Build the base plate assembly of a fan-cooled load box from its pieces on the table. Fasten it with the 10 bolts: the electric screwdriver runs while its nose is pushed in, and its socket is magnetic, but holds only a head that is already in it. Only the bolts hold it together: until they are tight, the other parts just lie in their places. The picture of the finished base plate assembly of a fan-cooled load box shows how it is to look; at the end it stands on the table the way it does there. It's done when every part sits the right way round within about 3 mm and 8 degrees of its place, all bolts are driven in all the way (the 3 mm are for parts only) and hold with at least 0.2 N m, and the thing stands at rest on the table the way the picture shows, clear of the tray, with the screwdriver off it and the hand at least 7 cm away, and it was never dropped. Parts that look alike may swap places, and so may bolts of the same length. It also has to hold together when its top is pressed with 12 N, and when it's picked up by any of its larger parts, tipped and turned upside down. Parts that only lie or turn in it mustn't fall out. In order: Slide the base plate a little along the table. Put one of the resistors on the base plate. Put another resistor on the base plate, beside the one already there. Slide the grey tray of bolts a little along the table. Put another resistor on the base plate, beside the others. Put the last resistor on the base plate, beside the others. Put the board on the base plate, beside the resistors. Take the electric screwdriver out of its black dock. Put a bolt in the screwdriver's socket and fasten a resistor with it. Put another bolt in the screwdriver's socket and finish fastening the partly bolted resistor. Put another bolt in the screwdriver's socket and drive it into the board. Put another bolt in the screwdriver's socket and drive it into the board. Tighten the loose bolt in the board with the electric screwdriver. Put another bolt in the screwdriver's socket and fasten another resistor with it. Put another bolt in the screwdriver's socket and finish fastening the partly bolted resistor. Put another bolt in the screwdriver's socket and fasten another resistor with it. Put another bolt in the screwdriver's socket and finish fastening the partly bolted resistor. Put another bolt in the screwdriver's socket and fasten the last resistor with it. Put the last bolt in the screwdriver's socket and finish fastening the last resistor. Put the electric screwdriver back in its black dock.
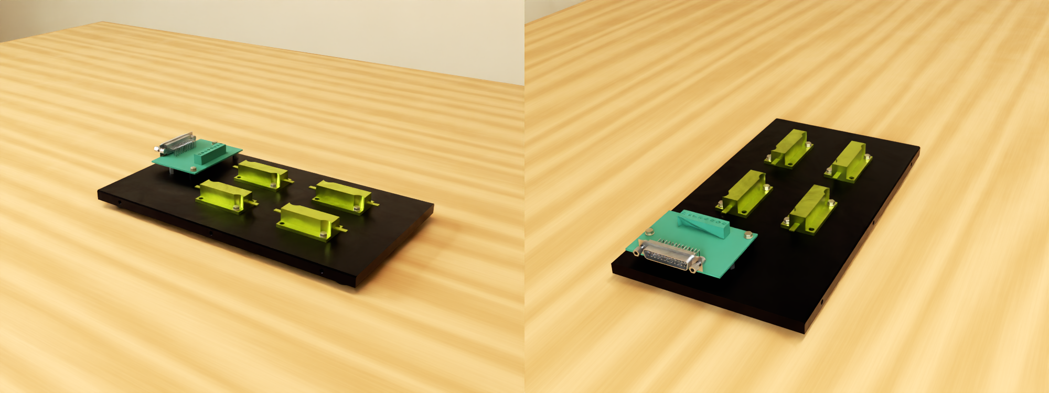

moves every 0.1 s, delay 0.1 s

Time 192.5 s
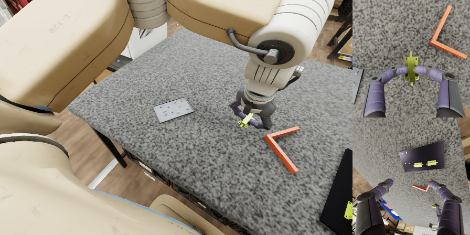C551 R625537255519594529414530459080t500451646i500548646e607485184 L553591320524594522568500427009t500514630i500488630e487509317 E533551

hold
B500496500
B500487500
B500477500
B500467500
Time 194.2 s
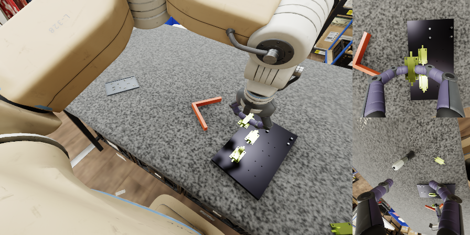C551 R625537255518594529414530459080t500451646i500548646e606485184 L553591320524594523568500427009t500514630i500488630e486510318 E533551

B500458500
B500469500
B500479500
B500488500
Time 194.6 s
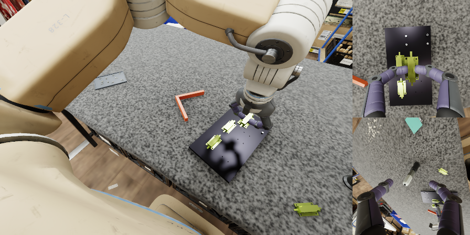C551 R624537255518594529414530459080t500451646i500548646e605485185 L553591320524594523568500427009t500514630i500488630e485510318 E533551

hold
hold
hold
hold
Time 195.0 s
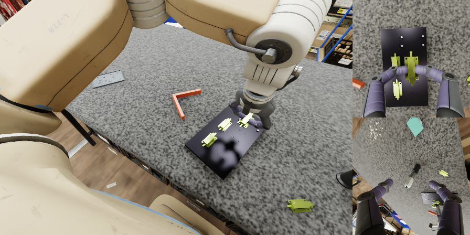C551 R624537255519594529414530459080t500451646i500548646e606485184 L553591320524594522568500427009t500514630i500488630e486509318 E533551

hold
hold
hold
hold
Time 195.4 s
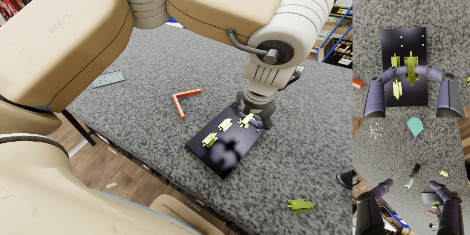C551 R625537255519594529414530459080t500451646i500548646e607485184 L553591320524594523568500427009t500514630i500488630e487510317 E533551

hold
hold
Lt500497499
hold
hold
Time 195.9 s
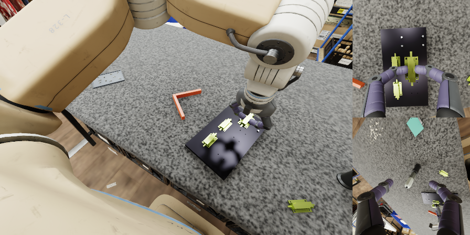C551 R625537255519594529414530459080t500451646i500548646e607485184 L553591320524594523568500427009t500514630i500488630e487509317 E533551

L499502499
L500506499
L501512498
L501516498
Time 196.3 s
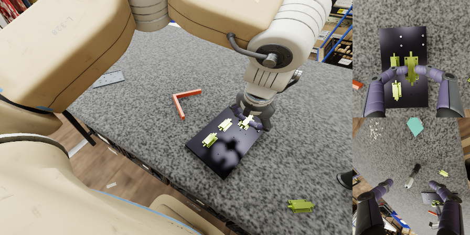C551 R625537255519594529414530459080t500451646i500548646e607485184 L554593320524594522568500427009t500514630i500488630e487510317 E533551

L501520498
L501523498
L501520498
L500515499
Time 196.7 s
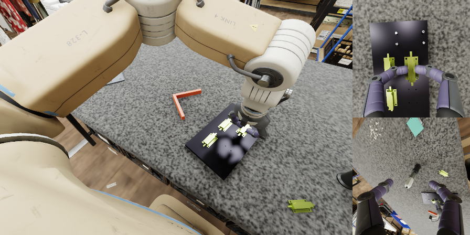C551 R625537255519594529414530459080t500451646i500548646e607485184 L555603319524594522568500427009t500514630i500488630e490516317 E533551

L499510499
L498506500
L498502500
hold
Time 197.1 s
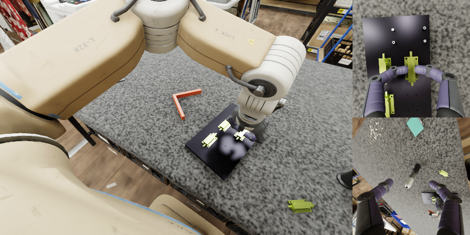C551 R625537255519594529414530459080t500451646i500548646e607485184 L555607319524594522568500427009t500514630i500488630e491520318 E533551

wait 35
Lt500496498
hold
hold
hold
hold
L498500499
L498502500500499499500
L497503500
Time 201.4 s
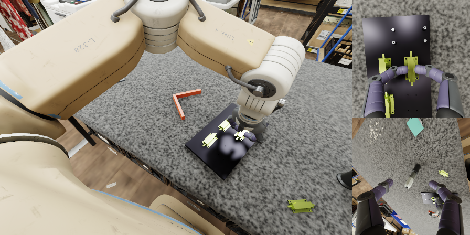C551 R625537255519594529414530459080t500451646i500548646e607485184 L555607319524594522568500427009t500514630i500488630e491520318 E533551

L497503500
hold
hold
hold
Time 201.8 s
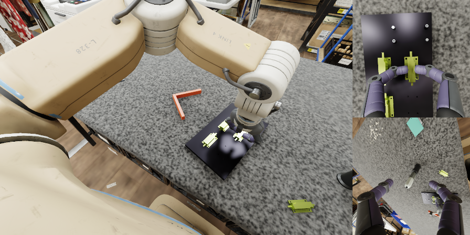C551 R625537255519594529414530459080t500451646i500548646e607485184 L554609319525594523569499428009t500514630i500488630e491521318 E533551

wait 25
L499499501500500499500
hold
L498500500
L499501499
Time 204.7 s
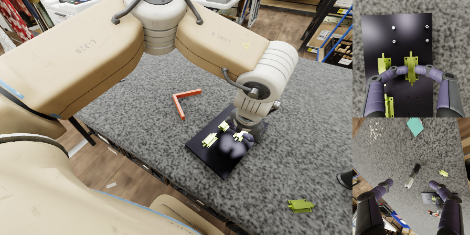C551 R625537255519594529414530459080t500451646i500548646e607485184 L554609319526594523569499428009t500514630i500488630e490521319 E533551

L499501499
L498501499
L498501500
L499502500
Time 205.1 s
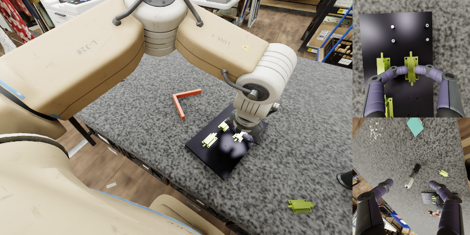C551 R625537255519594529414530459080t500451646i500548646e607485184 L554610319526594523569499428009t500514630i500488630e490521319 E533551

hold
L499499500i500506498
hold
hold
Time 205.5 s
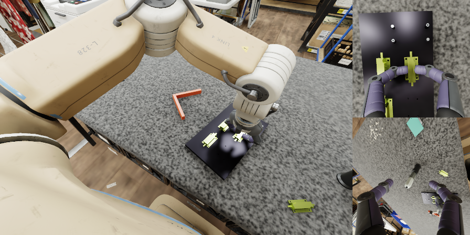C551 R625537255519594529414530459080t500451646i500548646e607485184 L554610319526594523569499428008t500513629i500488630e491522319 E533551

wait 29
L498499500t500498499i500504498
Lt500499500i500501500
Lt500502500i500498500
Lt500504500i500496500
Lt500505500i500494500
L499499499t500504500
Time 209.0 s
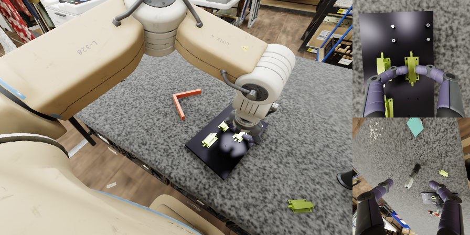C551 R625537255519594529414530459080t500451646i500548646e607485184 L554610319526594523569499428012t500516629i500487630e490522319 E533551

Lt500503500
hold
L499498500
L498495500i500498501
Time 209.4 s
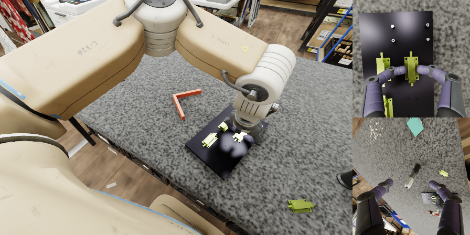C551 R625537255519594529414530459080t500451646i500548646e607485184 L554610319526594523569499428019t500519629i500483630e491522319 E533551

L498490499t500499501
L499484499
L499482500
L499485501
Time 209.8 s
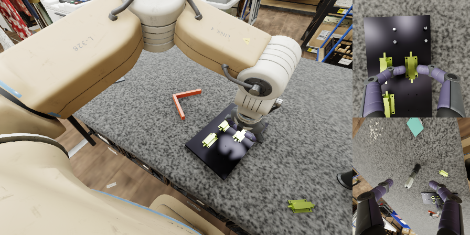C551 R625537255519594529414530459080t500451646i500548646e607485184 L554606319526594523569498428020t500519630i500482630e490519319 E533551

L498491500
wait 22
L499498499
hold
hold
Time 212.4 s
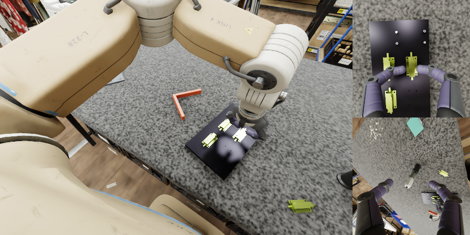C551 R625537255519594529414530459080t500451646i500548646e607485184 L554603319526594523569499428020t500519630i500482631e489517319 E533551

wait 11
E492500
E470501
E439501
E406501
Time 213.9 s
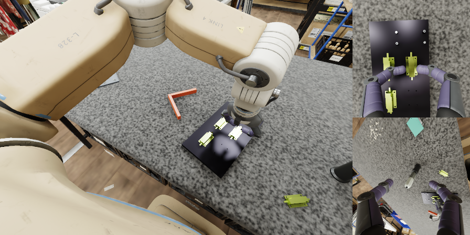C551 R623537263517594530416530454080t500451646i500548646e609485191 L548603322524594524574499432020t500519630i500482631e484517318 E529551

E378501
E359502
E350502
E353502
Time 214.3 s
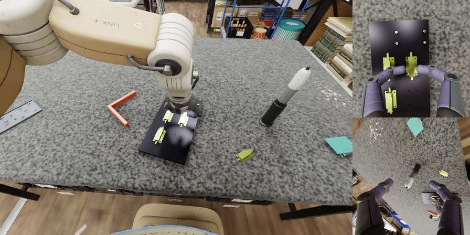C552 R591537320500594535450530419080t500451646i500548646e615485250 L497603335509594533597499477020t500519630i500482631e443517299 E499552

E369501
L499499499 E394501
E428501
hold
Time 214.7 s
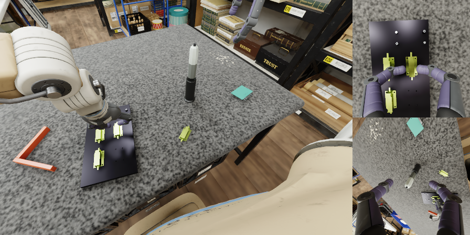C552 R532537355482594529499530405080t500451646i500548646e589485308 L444603319491594533595499531020t500519630i500482631e416517260 E468552

hold
hold
hold
hold
hold
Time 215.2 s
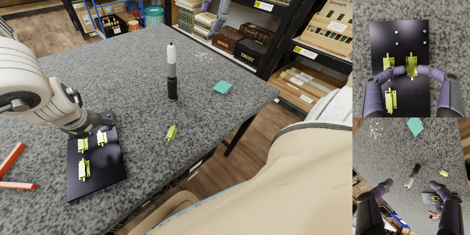C552 R521536357479594528508530405080t500451646i500548646e581485316 L436603314488594532592499539020t500519630i500482631e414517253 E463552

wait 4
Rt500502500i500497500
R499501497500499500500t500504500i500494499 L500496499
R497505494500496499500t500505498i500492495 L499494498501499500500
R495511490499493498500t500509492i500486485 L497489496501497500500
R492517486499489497500t500510488i500488486 L495485492501494499500
R489525482499485495500t500512487i500490490 L491479487502489497500
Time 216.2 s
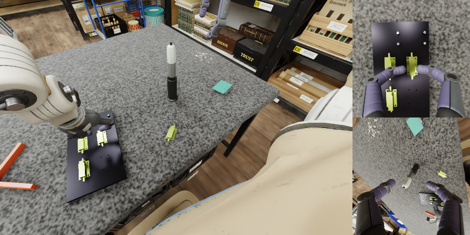C552 R520539356479594526514529405062t500458643i500537640e581485317 L436600313487594532591498541020t500519630i500482631e413515252 E463552

R486533477498482494500t500509492i500490497 L486474481503485495500e486480484
R484537474497479494500i500487499 L478472475503479494500
R483540473497478494500t500503499i500493500e486506513 L473471470504474492500e478474471
R482542472497477494500t500505500i500495500 L470470466505470491500
